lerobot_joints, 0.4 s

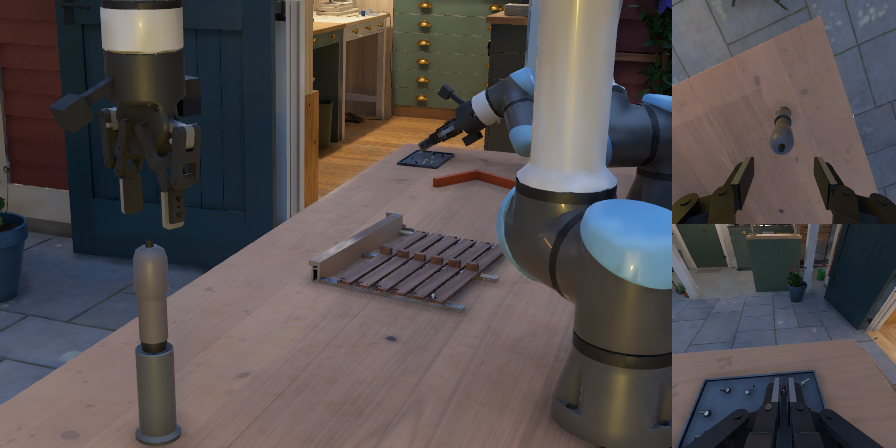R joints -56 40 128 211 51 146, 609 -718 39, 82 -9 -57, -11 -99 0, 6. L joints -42 1 103 104 90 25, 511 643 256, 0 0 -100, 92 -39 -1, 63. Camera 13 1418 513, 35 -89 -29, -93 -37 1
{"right_j1.pos": -55.8, "right_j2.pos": 39.8, "right_j3.pos": 128.3, "right_j4.pos": 211.2, "right_j5.pos": 51.5, "right_j6.pos": 146.4, "right_grip.pos": 7, "left_j1.pos": -41.9, "left_j2.pos": 0.8, "left_j3.pos": 102.7, "left_j4.pos": 103.6, "left_j5.pos": 89.8, "left_j6.pos": 25.1, "left_grip.pos": 73}

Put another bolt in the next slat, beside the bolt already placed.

{"right_j1.pos": -54.2, "right_j2.pos": 30.5, "right_j3.pos": 133.6, "right_j4.pos": 204.6, "right_j5.pos": 52.2, "right_j6.pos": 144.3, "right_grip.pos": 0, "left_j1.pos": -41.9, "left_j2.pos": 0.8, "left_j3.pos": 102.7, "left_j4.pos": 103.6, "left_j5.pos": 89.8, "left_j6.pos": 25.1, "left_grip.pos": 73}
